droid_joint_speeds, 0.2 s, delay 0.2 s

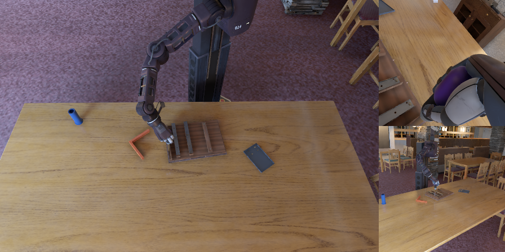R joints -14 70 2 54 124 -52 -61, 341 -569 175, 1 18 -98, 100 9 3, 19, tips 18 22 104, 19 52 104, 5 55 104, -8 36 47, -18 35 43. Torso joints 801. Base. Camera 849 -798 1180, -43 30 -85, 54 84 2

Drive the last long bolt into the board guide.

[0.00, 0.00, 0.00, 0.00, 0.00, 0.00, 0.00, 0.95, 0.000, 0.000, 0.000, 0.000, 0.000, 0.000, 0.000, 0.000, 0.000, 0.000, 0.000, 0.000, 0.000, 0.000, 0.000, 0.000, 0.000, 0.000, 0.00]
